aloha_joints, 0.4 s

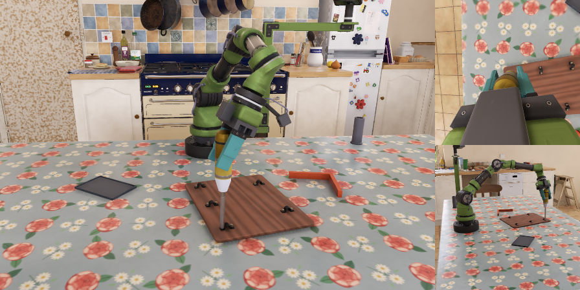R joints -23 48 -29 57 -31 86 58, 570 -12 177, 13 -44 -89, -98 -22 -3, 41. Camera 1259 -83 433, -95 9 -31, 9 100 1
[-0.393, 0.838, -0.498, 1.004, -0.535, 1.494, 1.017, 0.44]

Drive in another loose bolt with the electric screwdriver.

[-0.396, 0.819, -0.497, 1.036, -0.525, 1.464, 1.033, 0.01]
